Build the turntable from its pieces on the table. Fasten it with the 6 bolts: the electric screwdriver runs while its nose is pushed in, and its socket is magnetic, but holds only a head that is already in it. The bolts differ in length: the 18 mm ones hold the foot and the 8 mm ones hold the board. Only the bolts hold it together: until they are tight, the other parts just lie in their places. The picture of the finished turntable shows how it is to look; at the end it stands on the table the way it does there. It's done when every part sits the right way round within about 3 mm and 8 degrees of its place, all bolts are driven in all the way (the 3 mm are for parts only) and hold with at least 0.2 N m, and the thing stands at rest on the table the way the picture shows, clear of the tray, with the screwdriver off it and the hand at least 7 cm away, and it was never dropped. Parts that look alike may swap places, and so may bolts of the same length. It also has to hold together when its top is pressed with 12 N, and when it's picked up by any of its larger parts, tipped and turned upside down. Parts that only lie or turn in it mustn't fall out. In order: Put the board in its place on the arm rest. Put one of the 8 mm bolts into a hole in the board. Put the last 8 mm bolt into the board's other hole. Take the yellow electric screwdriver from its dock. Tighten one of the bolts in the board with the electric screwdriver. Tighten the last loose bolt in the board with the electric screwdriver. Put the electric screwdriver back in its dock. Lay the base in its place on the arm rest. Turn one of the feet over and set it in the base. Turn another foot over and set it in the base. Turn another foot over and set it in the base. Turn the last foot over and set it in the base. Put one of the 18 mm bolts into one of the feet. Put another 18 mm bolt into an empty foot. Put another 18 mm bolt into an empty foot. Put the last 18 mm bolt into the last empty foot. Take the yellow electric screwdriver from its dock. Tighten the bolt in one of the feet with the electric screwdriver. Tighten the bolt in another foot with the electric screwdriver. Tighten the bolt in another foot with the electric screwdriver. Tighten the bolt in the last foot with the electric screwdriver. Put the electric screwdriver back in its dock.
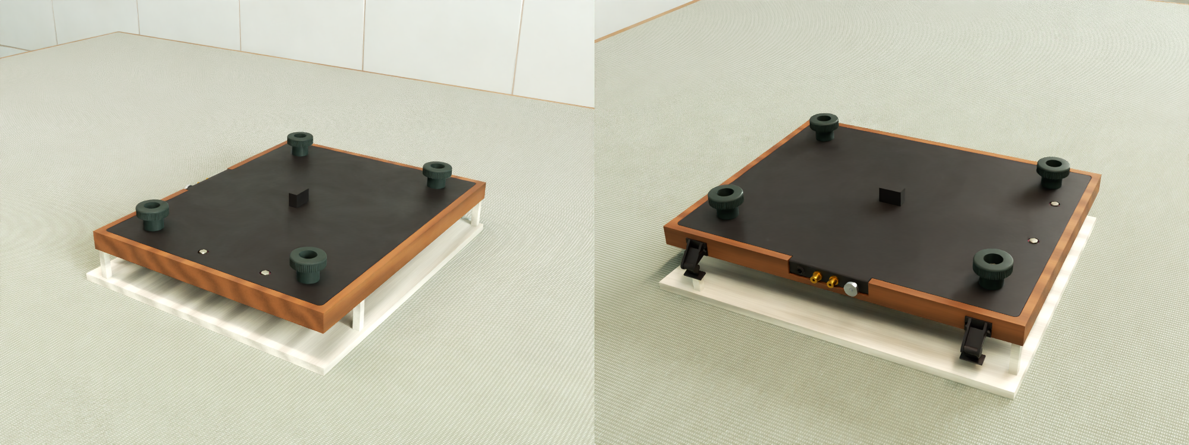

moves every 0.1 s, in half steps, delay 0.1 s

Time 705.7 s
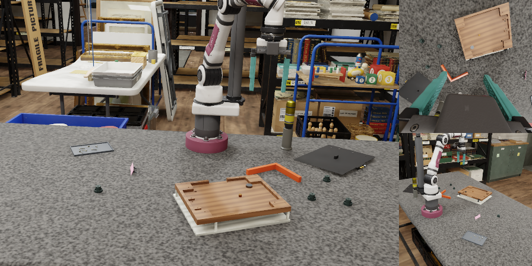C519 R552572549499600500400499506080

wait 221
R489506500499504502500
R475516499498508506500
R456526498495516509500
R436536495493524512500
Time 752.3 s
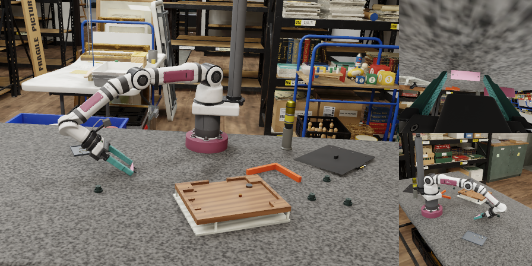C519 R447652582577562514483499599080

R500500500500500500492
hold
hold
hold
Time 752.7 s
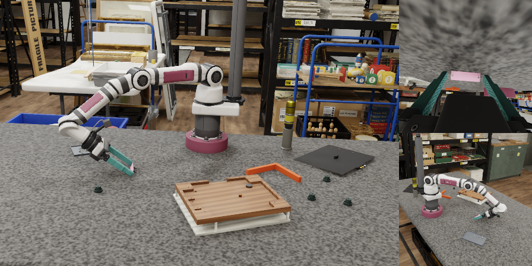C519 R447652582577562514483499599072

R500500500500500500492
hold
R501500498500500500492
hold
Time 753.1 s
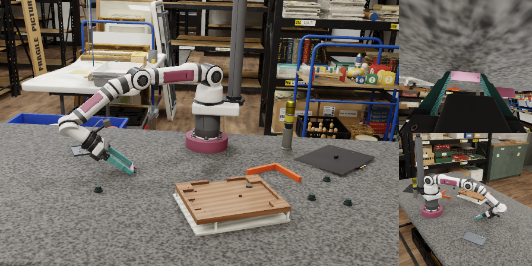C519 R447652582577562514483499599064

R500500500
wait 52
R500498500
R501482498
R504464495499500502500
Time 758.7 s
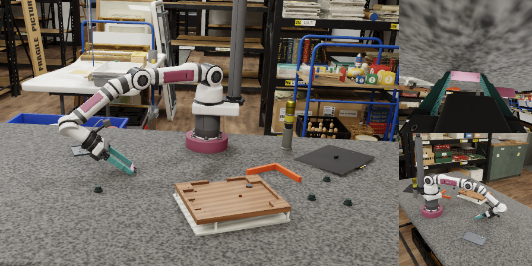C519 R447652582577562514483499599064

R517458479496498509500
R529462462496498516500
R542468445493498523500
R549474433491498529500
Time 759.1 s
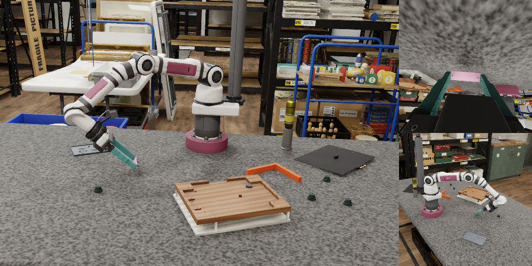C519 R452643576571569513482500598064

R551476427491498531500
R552478426490498532500
R554482424492498533500
R555484423492498533500
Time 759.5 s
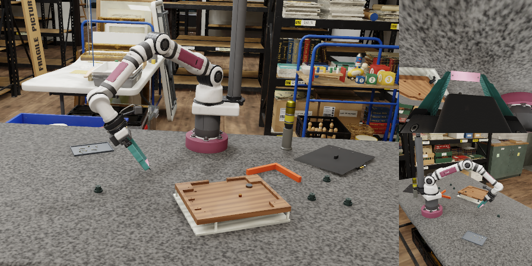C519 R463638560552585509480502598064

R555486423490496532500
R556488425490496532500
R557490423489496534500
R557492423491496535500
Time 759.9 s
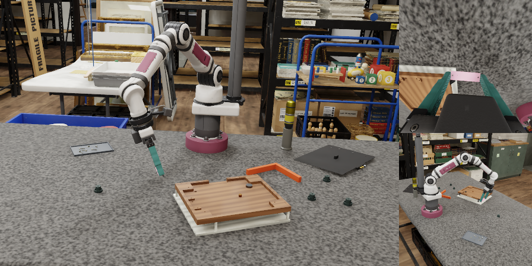C519 R474635543529596505476503597064

R557490423491498535500
R555490423490496532500
R553492424492496533500
R552494426491496535500
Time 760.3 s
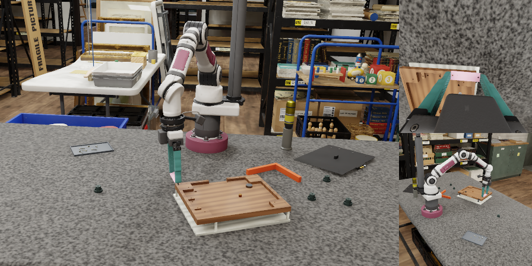C519 R486632527504600499473502596064

R551498427492496533500
R547504432493496529500
R534514451494498521500
R520524471495498513500
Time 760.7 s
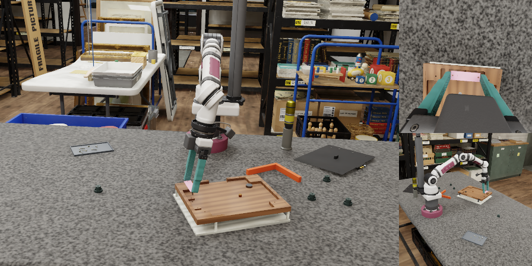C519 R497632512482598494471500596064

R509530486497498507500
R504530495
R501518498
hold
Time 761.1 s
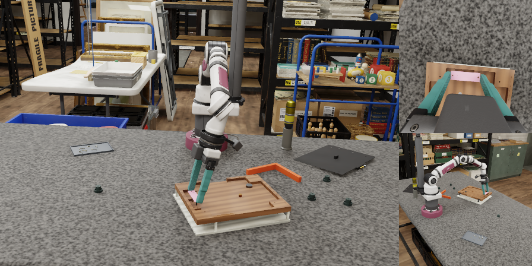C519 R499637509477597492470500595064

hold
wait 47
R501502498
R501504496
hold
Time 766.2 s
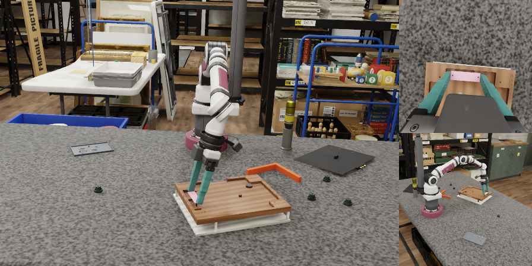C519 R499638509477597492470500595064

R500502496502500501500
hold
hold
hold
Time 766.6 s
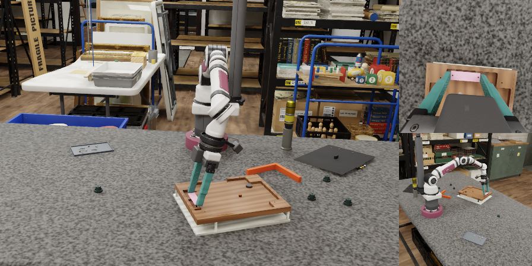C519 R499638508477597493470499595064

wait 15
R499498502499500497500
R499498502497500497500
hold
hold
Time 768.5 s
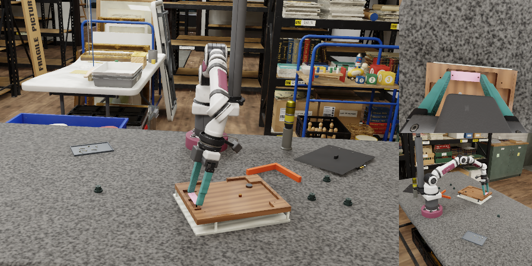C519 R499638509478597492470501595064

hold
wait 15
R500502500
hold
R500504500
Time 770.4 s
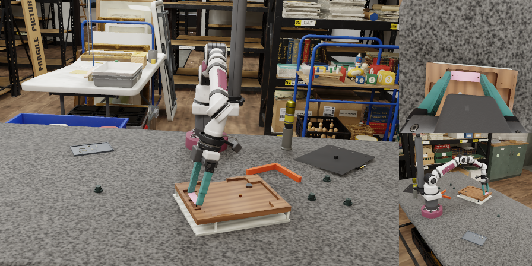C519 R499638509478597492470501595064

R500504500
R500504500
hold
hold
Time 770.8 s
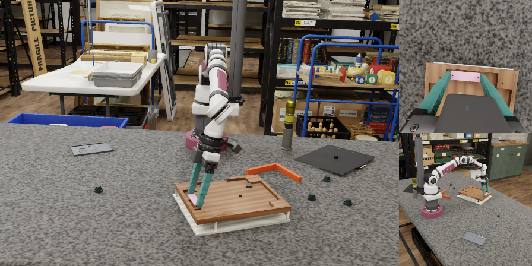C519 R499639509478597492470501595064

R500502500
hold
hold
R500502500
hold
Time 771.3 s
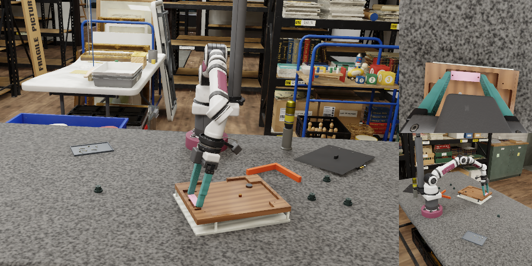C519 R499640509478597492470501595064

hold
R500502500
hold
R500502500
R500502500
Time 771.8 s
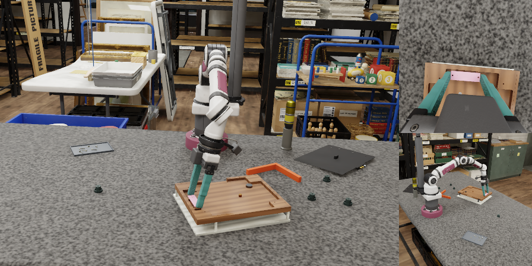C519 R499640509478597492470501595064

R500502500
hold
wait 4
R500502500
hold
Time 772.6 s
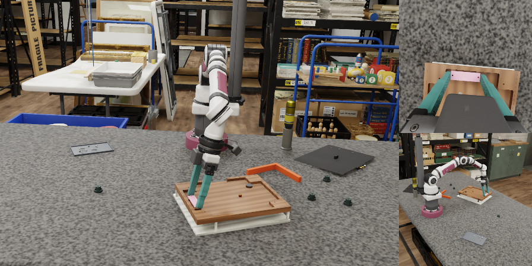C519 R499640509478597492470501595064

R500502500
R500502500
hold
hold
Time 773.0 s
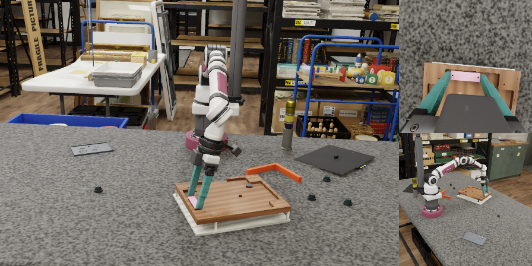C519 R499641509478597492470501595064

hold
hold
hold
R500500500500500500514
R500500500500500500505
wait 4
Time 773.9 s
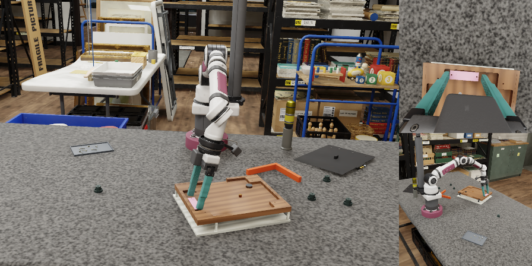C519 R499641509478597492470501595069

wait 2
R500496500
R500486500
R500474500
R500466500
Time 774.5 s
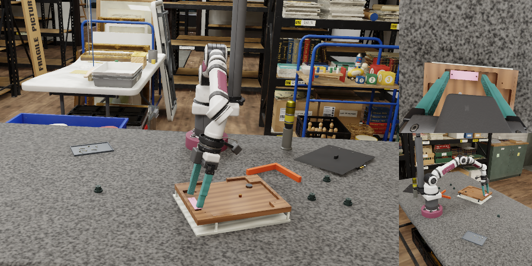C519 R499639509478597492470501595069

R500466500
R500480500
hold
hold
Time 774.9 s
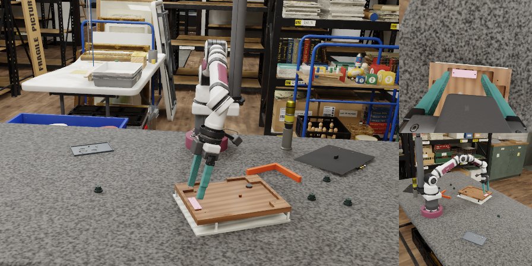C519 R499633508478597492470501595069

hold
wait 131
R497500501
R487500517501498498500
R474498535501496498492
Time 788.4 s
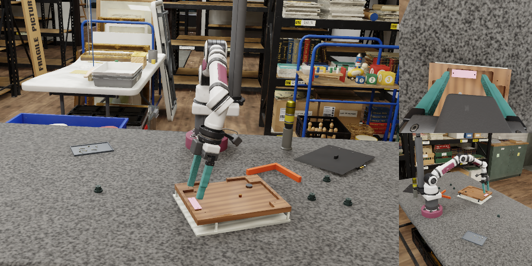C519 R499633509478597492470501595069

R458494555503494497500
R443490570503494497492
R440488578505492498492
R443488577506492496500
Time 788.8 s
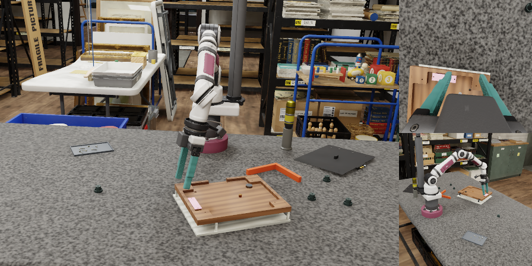C519 R488632522481598492465501594054

R443490577506492496492
R441492576506492496500
R442494574506492496492
R444494573505492498500
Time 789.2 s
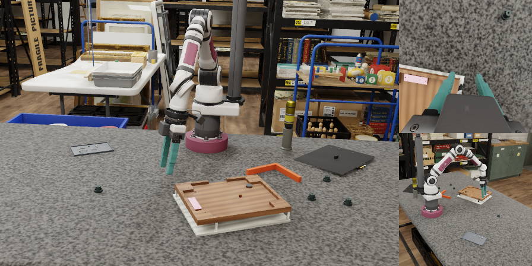C519 R476630538485599493459500591039

R451496563505492498492
R455496556505494498500
R453498561505494498492
R446502569503492497500
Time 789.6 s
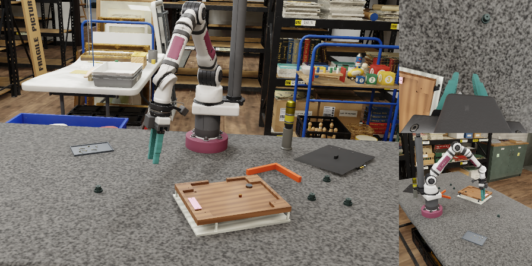C519 R465629551488599495454499589023

R441502576503492497492
R440502578505492498500
R439506577506492496500
R439508577506492496500
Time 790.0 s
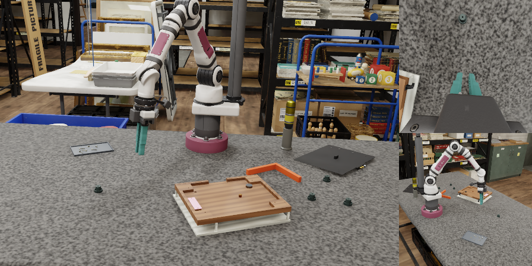C519 R453630567491600496448499586013

R438508579503490497500
R440508580503490497500
R440510580505492498503
R440512580505492498500
